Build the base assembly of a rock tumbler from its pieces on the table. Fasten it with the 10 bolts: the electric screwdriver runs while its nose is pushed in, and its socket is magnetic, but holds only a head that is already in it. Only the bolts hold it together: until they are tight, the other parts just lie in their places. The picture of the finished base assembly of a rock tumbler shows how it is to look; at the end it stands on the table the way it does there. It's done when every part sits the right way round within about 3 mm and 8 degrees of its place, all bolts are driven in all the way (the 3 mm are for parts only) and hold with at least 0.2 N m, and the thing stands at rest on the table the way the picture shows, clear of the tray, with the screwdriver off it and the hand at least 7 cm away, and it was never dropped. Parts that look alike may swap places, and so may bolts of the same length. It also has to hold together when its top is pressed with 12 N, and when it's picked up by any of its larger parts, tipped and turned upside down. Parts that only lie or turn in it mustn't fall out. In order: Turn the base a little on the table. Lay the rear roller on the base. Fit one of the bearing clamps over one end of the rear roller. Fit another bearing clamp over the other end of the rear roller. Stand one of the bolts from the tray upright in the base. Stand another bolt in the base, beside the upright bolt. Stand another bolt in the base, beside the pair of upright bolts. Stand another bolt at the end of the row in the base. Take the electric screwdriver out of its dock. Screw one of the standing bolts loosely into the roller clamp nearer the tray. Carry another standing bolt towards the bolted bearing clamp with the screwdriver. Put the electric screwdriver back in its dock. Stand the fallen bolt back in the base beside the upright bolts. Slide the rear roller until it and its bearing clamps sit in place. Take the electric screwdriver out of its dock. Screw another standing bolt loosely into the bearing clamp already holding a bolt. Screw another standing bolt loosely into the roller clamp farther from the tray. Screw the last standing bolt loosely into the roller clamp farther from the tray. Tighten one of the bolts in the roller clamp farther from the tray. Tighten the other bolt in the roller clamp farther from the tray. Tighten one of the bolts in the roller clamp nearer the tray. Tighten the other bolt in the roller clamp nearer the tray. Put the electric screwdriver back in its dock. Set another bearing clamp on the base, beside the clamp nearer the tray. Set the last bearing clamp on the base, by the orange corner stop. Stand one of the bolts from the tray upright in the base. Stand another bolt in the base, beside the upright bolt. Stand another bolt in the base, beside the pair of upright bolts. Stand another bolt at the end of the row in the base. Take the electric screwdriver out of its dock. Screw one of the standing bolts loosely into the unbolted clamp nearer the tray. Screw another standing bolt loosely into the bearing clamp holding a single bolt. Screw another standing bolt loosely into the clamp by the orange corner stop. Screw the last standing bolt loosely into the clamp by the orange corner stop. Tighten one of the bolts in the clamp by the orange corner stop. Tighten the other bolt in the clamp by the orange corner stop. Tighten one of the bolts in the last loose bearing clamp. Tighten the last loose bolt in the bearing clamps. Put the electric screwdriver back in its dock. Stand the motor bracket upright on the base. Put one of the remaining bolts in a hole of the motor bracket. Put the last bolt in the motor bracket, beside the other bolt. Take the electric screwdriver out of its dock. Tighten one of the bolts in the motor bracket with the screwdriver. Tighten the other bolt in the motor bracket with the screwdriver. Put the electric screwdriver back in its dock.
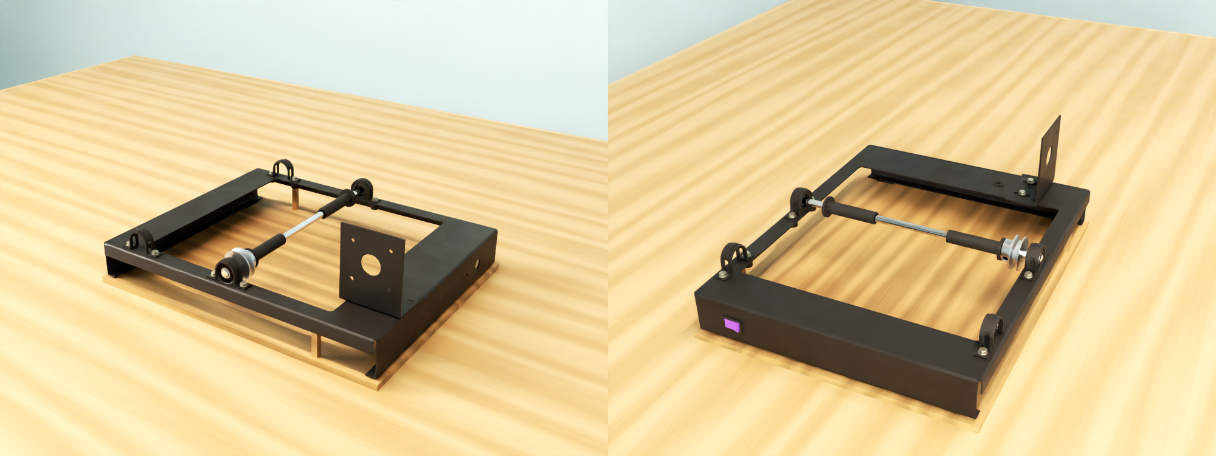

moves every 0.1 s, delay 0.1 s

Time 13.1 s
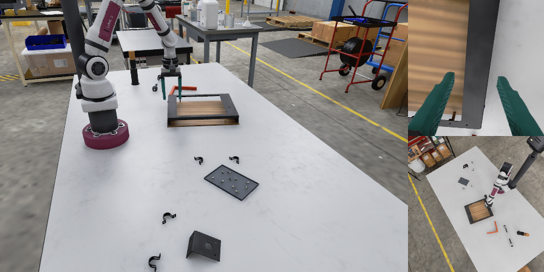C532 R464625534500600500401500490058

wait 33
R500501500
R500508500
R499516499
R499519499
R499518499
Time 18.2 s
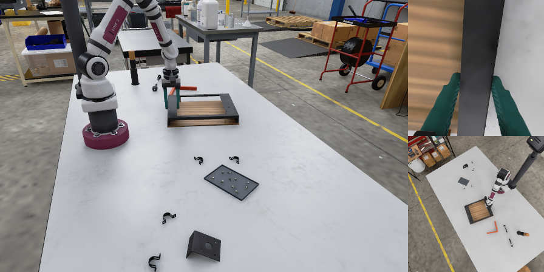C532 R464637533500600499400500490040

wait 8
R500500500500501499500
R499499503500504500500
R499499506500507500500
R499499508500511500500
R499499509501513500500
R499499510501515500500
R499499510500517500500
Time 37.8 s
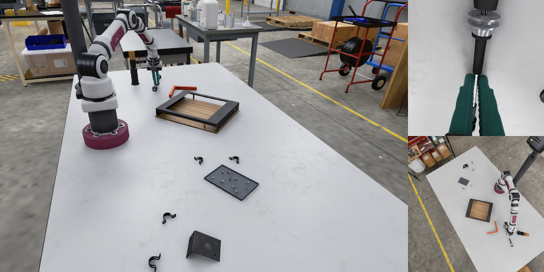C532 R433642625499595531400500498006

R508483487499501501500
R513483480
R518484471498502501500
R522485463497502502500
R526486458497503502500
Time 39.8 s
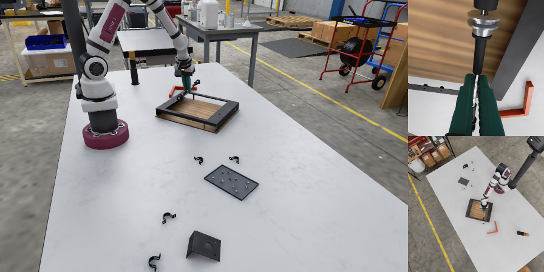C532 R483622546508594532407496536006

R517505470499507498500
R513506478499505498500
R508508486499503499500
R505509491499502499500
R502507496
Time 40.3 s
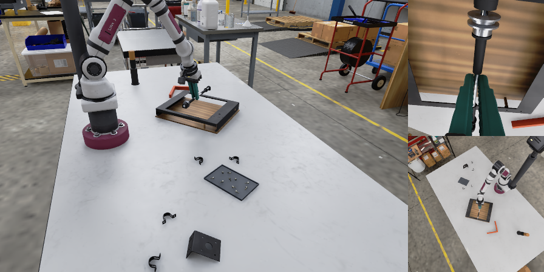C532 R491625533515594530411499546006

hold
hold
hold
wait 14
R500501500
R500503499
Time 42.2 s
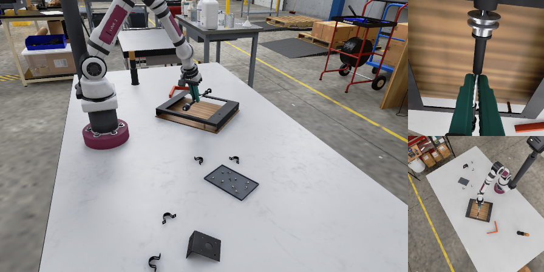C532 R492627532516594530412500547006

R500505499
R500505500
R500506500
R500506500
R500505499
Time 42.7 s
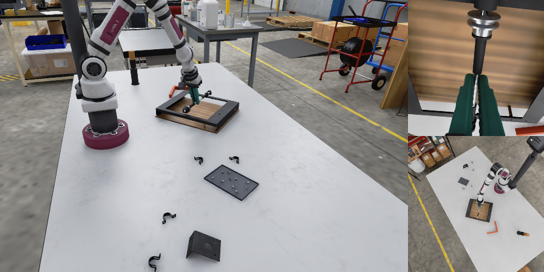C532 R492630531516594530412500547006

R500504499
R500504500
R500503500
R500502500
hold
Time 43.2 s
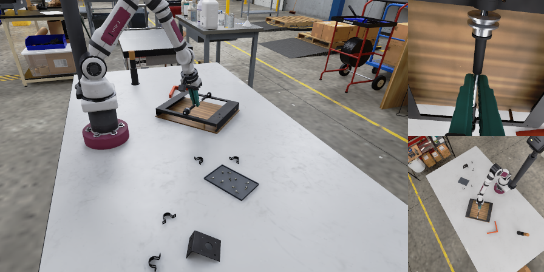C532 R492632531516594530412500547006

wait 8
R500500500500500500515
R500500500500500500507
hold
hold
hold
hold
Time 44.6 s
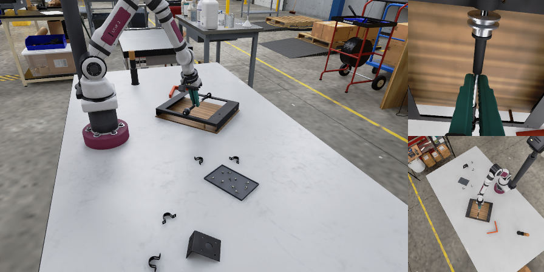C532 R492632531516594530412500547006

hold
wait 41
R500496498
R499489495501501501500
R500484488500502502500
R502483480500503503500
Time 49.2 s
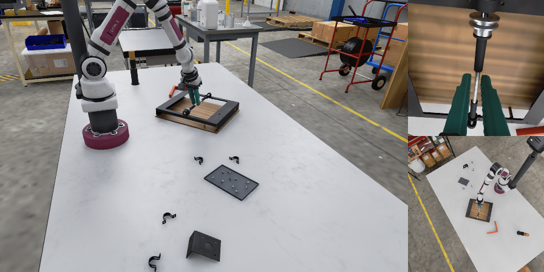C532 R491629530515594530412499548013

R504484470499504504540
R504486461497506506540
R505490455496507507539
R504495452495508508500
R504498450493508509500
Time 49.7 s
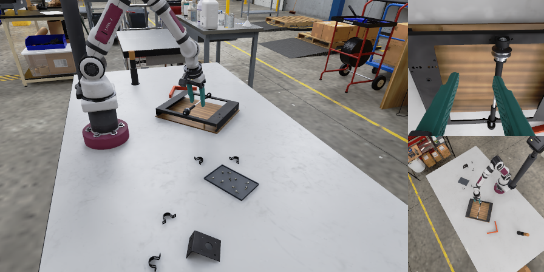C532 R494622511509596526417493556053

R504500448492508510500
R504502445490507511500
R504503444489507511500
R504504444488507510500
R504507445487507510500
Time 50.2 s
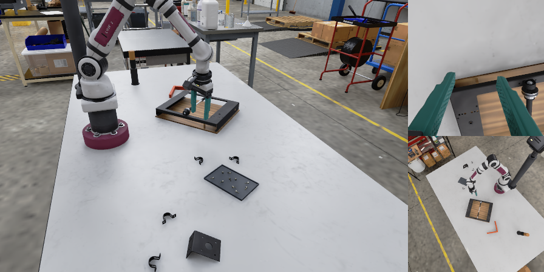C532 R496622483494599511428488568056

R504510447486507511500
R505511448485507511500
R506512450484507510500
R506513454485506509500
R505514459486505508500
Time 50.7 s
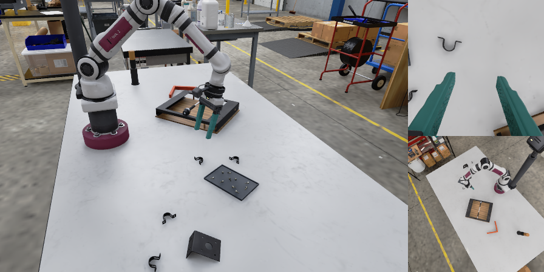C532 R499627456475596490439493579056

R503514465488505507500
R501511475491504504500
R500506488
R500502497498500500500
hold
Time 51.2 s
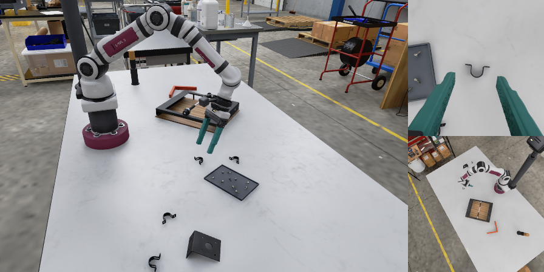C532 R500632443466592478445499583056

hold
R501500500
hold
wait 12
R499503500500500500476
R497510499500501501500
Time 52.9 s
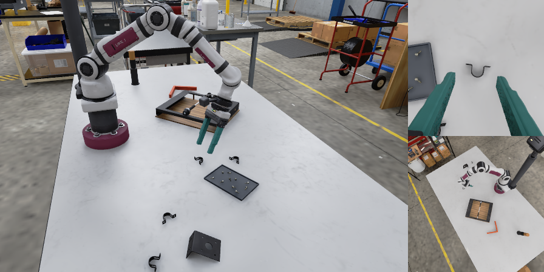C532 R500632443466591478444500583056

R495517498499502501500
R495518498499502500500
R495516498500502500500
R496513499
R497511499
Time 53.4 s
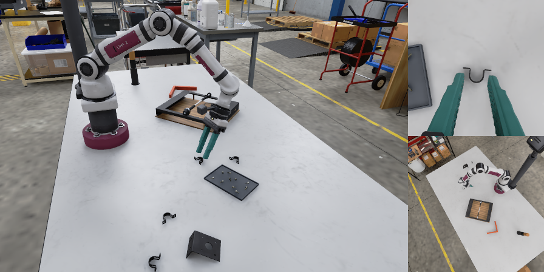C532 R498639442465591478447500585032

R498508499
R499506499
hold
hold
hold
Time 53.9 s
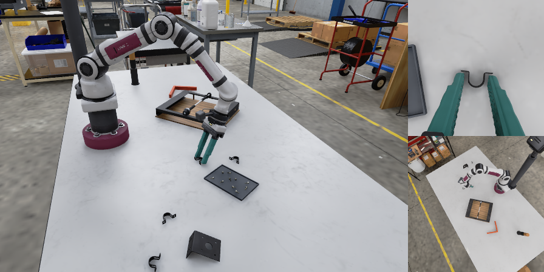C532 R497643442465591478447500585032

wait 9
R500500500500500500497
hold
hold
R500500500500500500497
hold
R500500500500500500497
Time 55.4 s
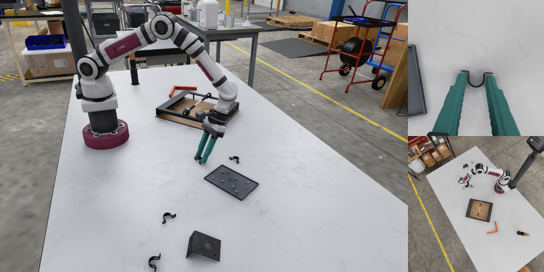C532 R497643442465591478447500585026

hold
R500500500500500500497
hold
R500500500500500500497
R500500500500500500497
R500500500500500500497
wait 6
R500500500500500500497
hold
hold
hold
hold
R500499500
R500493503501500500500
R501487507503499499500
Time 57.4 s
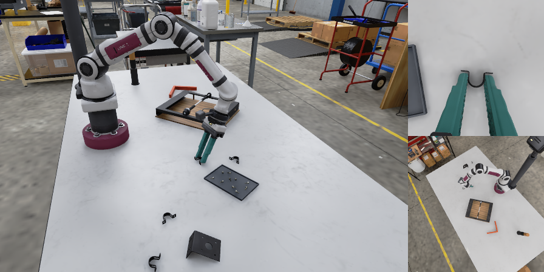C532 R497643442465591478447499585022

R504484514506498499500
R506483520509496499500
R509484527512495498500
R512486533515494497500
R513487535517493496500
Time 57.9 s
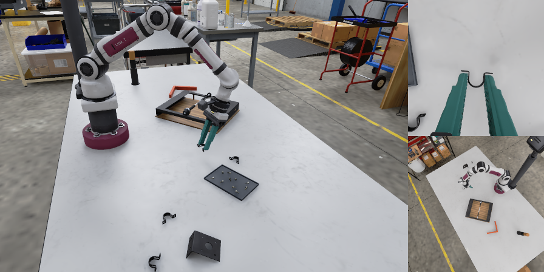C532 R500634452468594490441489580022

R514487534517492495500
R514489532517492495500
R514490532517492495500
R514492533518493495500
R514494533517493494500
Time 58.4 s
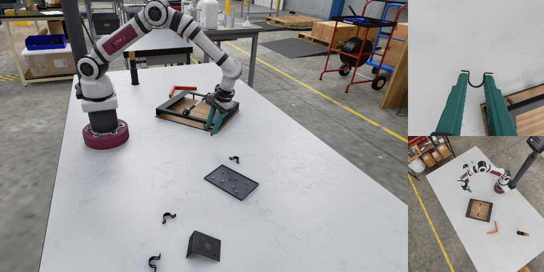C532 R507628470476596515429472565022

R513494533517492494500
R512493533517492494500
R512494533517492493500
R513495532517493493500
R513495532517493492500
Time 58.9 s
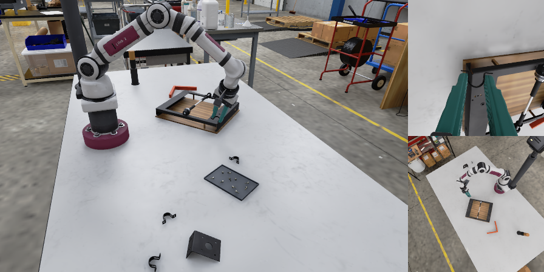C532 R513625488482590540418464544022

R513496533516493492500
R512497534516493491500
R512498534516493491500
R511499533516494491500
R512499533516494490500
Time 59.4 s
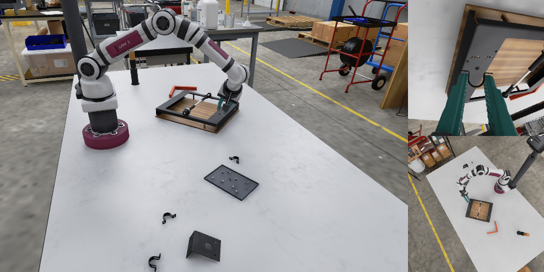C532 R520623505487577562408467522022

R513499533516494490500
R513499533516495489500
R512500533515496489500
R512501533515496488500
R512502531514496488500
